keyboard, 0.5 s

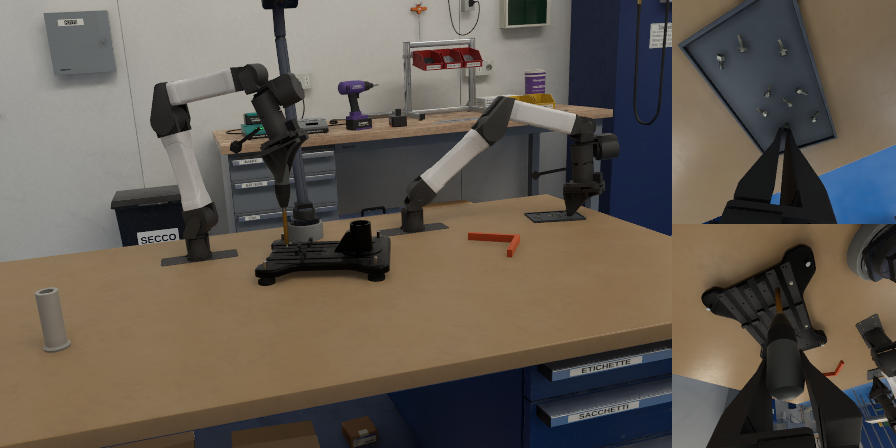R -151 274 1505, 37 92 -11, 28 0 96, 37. L 646 476 1753, 8 100 -5, 58 -1 81, 7. Camera 1251, -2 26 97, 100 6 0

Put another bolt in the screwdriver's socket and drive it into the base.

R> a1 r1 x10 L> s1 x7
